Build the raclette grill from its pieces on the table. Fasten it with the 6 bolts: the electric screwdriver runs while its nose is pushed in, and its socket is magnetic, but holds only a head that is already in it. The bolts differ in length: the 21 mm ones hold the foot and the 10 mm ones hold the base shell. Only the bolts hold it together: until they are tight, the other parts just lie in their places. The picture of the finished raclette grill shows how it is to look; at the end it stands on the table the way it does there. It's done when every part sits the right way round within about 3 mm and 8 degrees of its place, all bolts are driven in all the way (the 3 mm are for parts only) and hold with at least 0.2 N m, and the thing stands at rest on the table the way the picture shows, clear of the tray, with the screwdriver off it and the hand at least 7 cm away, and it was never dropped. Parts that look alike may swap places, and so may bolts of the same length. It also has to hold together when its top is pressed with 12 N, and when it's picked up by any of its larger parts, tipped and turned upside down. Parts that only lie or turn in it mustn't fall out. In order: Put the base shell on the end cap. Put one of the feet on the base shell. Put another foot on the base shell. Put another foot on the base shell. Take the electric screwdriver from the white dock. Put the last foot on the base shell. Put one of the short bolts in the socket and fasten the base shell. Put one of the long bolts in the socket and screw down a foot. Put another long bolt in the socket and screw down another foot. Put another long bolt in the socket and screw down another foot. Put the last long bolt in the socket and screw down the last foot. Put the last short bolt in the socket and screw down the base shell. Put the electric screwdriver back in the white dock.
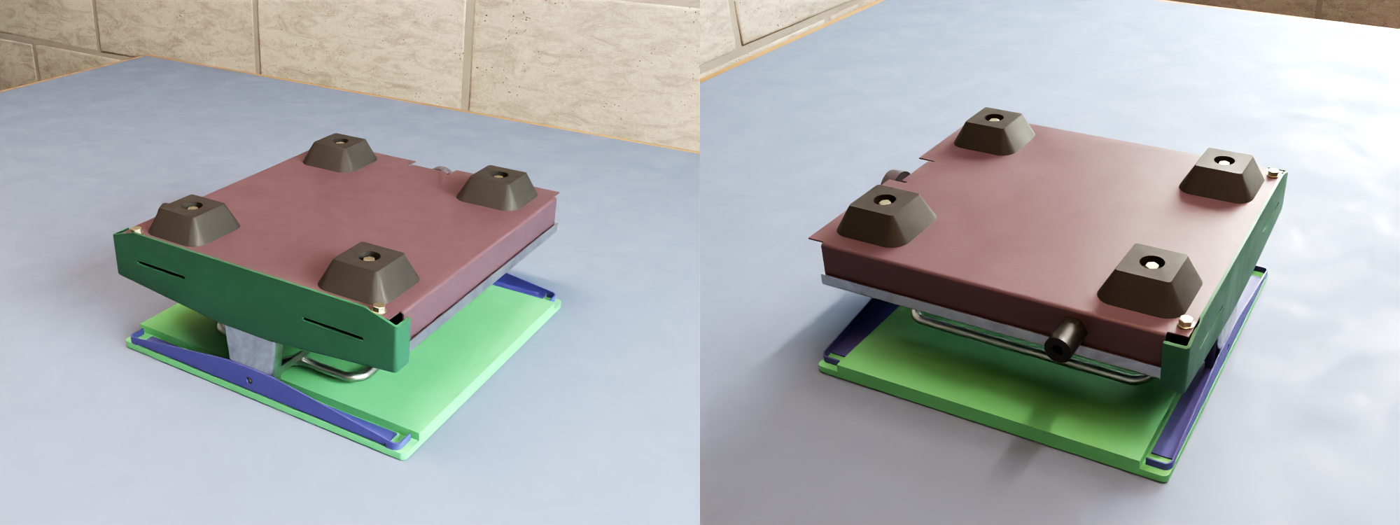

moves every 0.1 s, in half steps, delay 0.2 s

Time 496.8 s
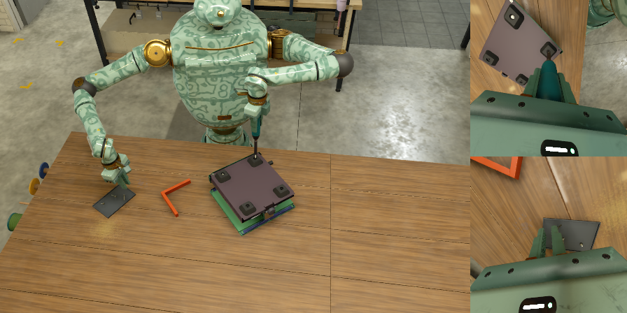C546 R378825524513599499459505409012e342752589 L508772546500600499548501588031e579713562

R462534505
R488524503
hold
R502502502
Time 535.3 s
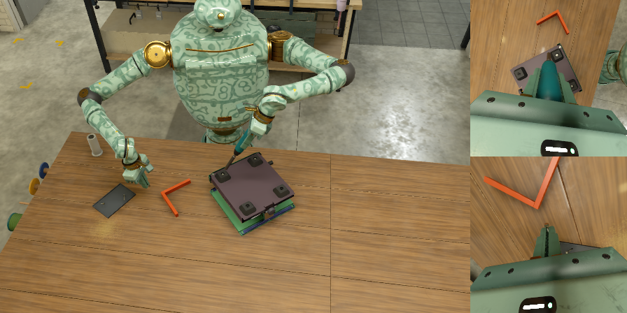C546 R403824523518598500469506405002e347760581 L495766520454589495512511599031e581723562

R610468496497482482500
R614468496495482482500
R614468494495482482500
R612470492495482482500
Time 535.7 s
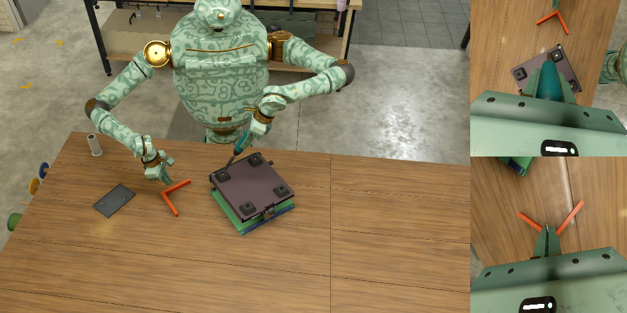C546 R427817522531595501484506402002e355765572 L495766520454589495512511599031e581723561

R614468494493482482500
R618466495493484482500e569526457
R616464491493484482500
R604464492493486484500
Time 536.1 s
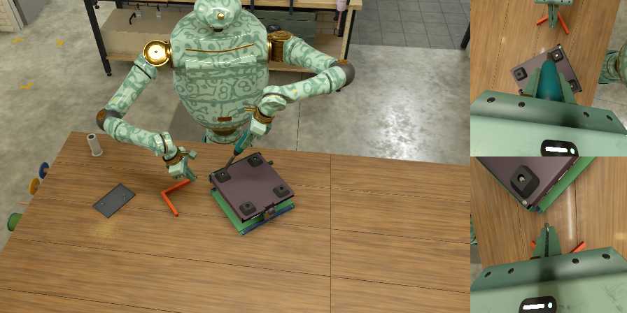C546 R451810520542591502498503400002e367770562 L495766520455589495512511599031e581723561

R582466494493490488500
R560472498
R536482501
R520490504
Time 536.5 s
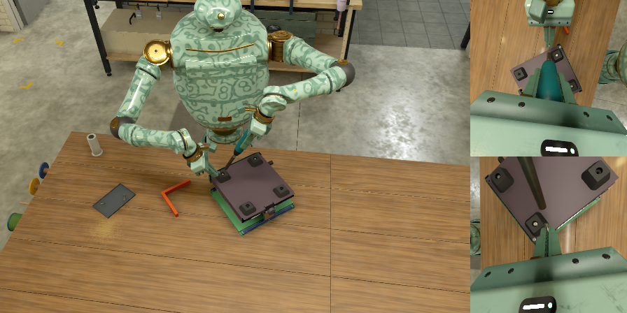C546 R472803519550587502507499400002e381773554 L495766520454589495512511599031e581723561

hold
R500496502
hold
hold
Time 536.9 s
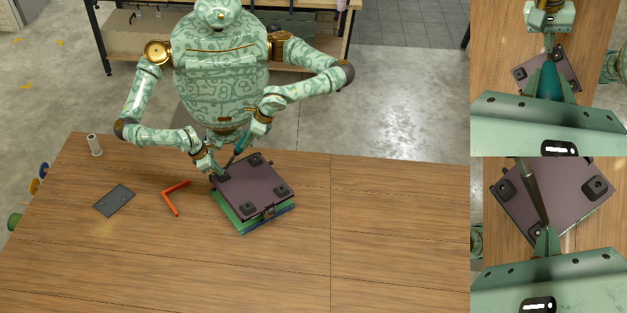C546 R476801519550586502507498400002e385772551 L495766520454589495512511599031e581723561

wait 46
R504500502
R508500501500498498500
R506498500
R502498500
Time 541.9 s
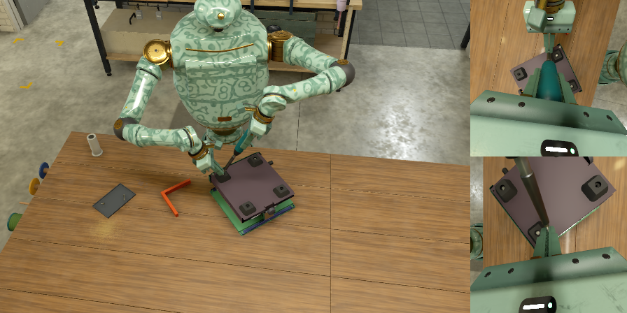C546 R476801519550586502507499400002e385772551 L495766520454589495512511599031e581723561

R502496500
R502496500
R500496500
R496496500
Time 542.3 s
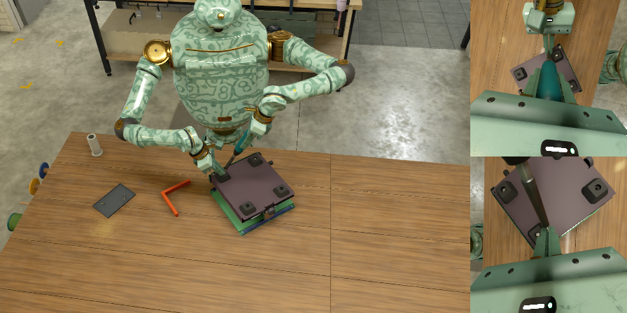C546 R477801519551586503508499400002e386772551 L495766520454589495512511599031e581723561

R492496501
R492494501
R498498502501500488500
R504502504504500474500
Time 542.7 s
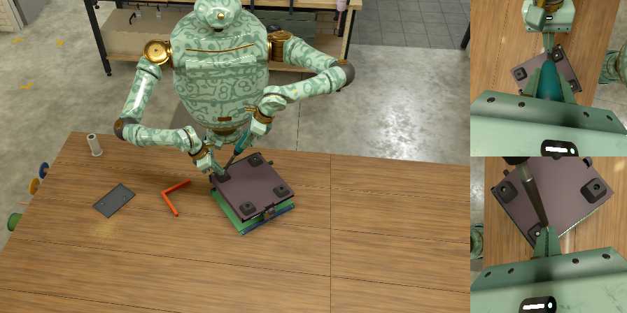C546 R476800519551586502507498400002e385772551 L495766520454589495512511599031e581723561

R506504504503500464500
R506502502503500462500e488554549
R506500500503500462500
R508500501503500462500
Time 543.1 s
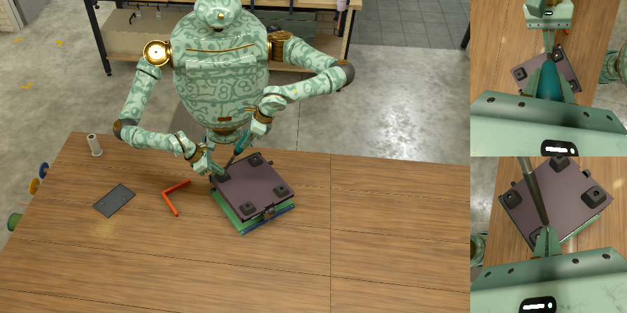C546 R476800519566575504507499400002e382777556 L495766520454589495512511599031e581723561

R506500500502502472500 L500498502510478501500
R504498500 L498498502526448502500
L498498504536430503500
L498498504538426503500
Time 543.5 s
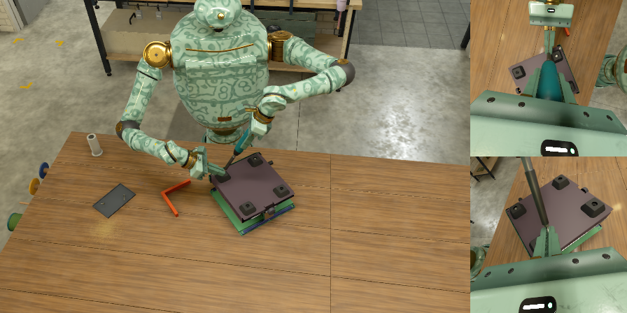C546 R478800519582558505507500400002e382786565 L495766520454589495500506600031e581722562

L498498504540426503500e496466506
R502498502 L500498502540426503500
L500496502536428503500
L498498504532436502500
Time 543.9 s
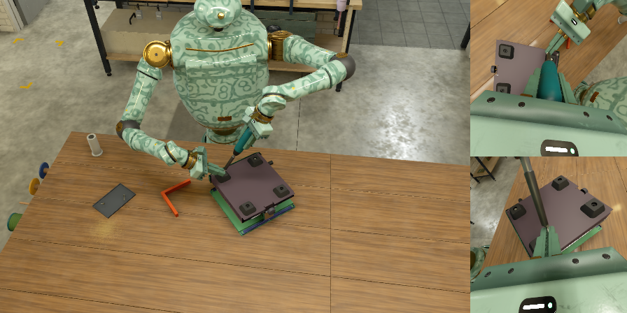C546 R478800519582558505507500400002e382786565 L494766520455589496449477583031e581717563

L498498502522458502500
hold
L500498502
L500498502500500500500
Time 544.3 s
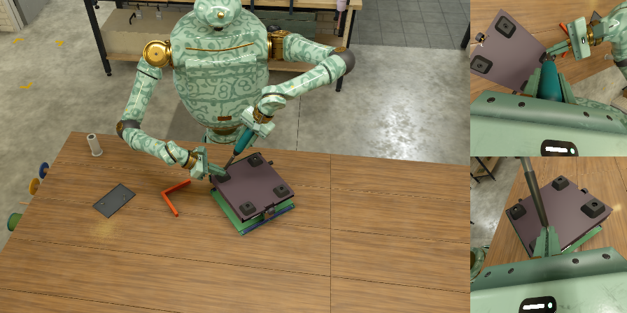C546 R478800519581558505507500400002e382786565 L494766521454589497423462552031e580712564

hold
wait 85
R496498502
R494498502
R494500502
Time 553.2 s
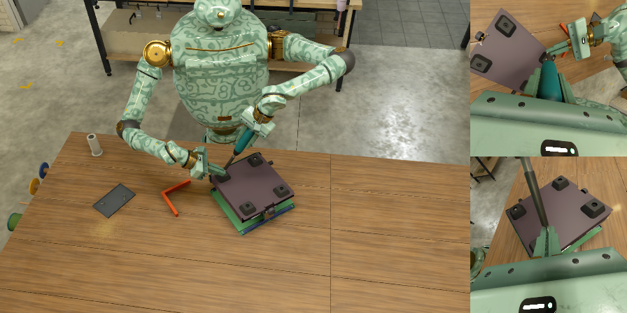C546 R478800519581558505507500400002e382786565 L494766521454589497423462552031e580712564

R496500502
R498498502
R500494502 L500496502496506500500
R502494500 L500496502482534499500
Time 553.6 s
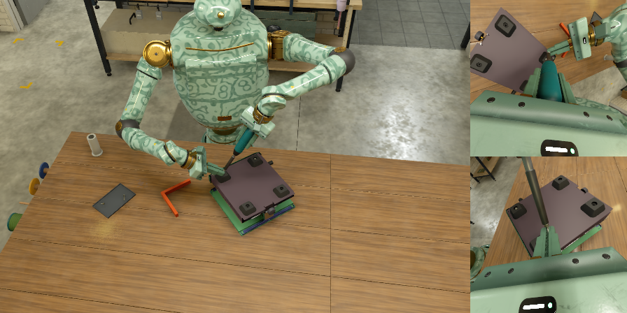C546 R477800519582558505507499400002e381786566 L494766521454589497423462552031e580712563

R502494500 L500498500468560498500
L500500500462572497500e504524494
R500494502e500506496 L500500500462576497500
L498502498460576497500
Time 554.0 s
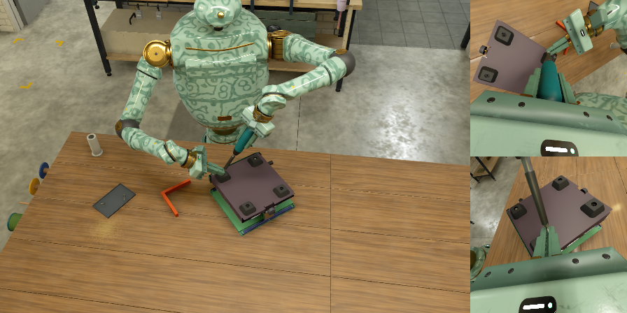C546 R477800519581558505507500400002e381785565 L494766521454589496437471572031e581714563

R502490502 L500498498462572497500
L500504502466568497500
L498502500470556498500
L496504500484532499500
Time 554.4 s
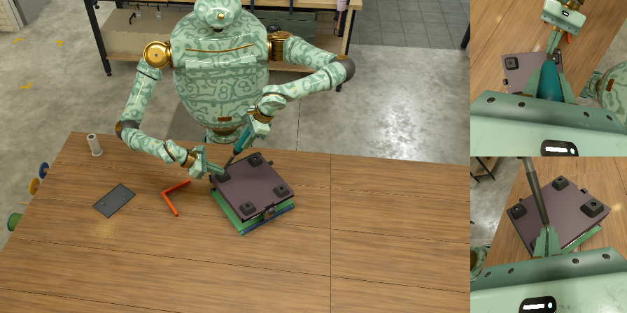C546 R477799519581558505507500400002e381786565 L494766520455589495485498599031e581719562

L498502502494512500500
hold
hold
hold
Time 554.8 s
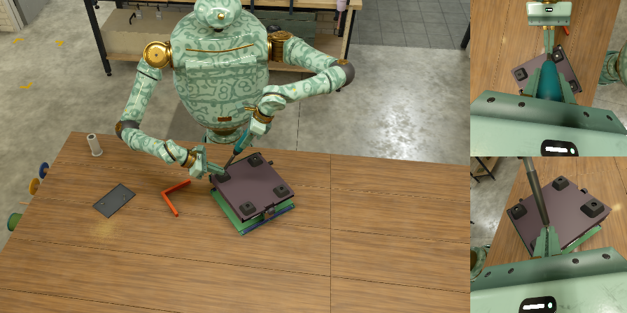C546 R477799519581558505507500400002e381786565 L494766520454589495512512599031e581722561

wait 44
R500498502
R500502500
R498506500
R496506500499500508500
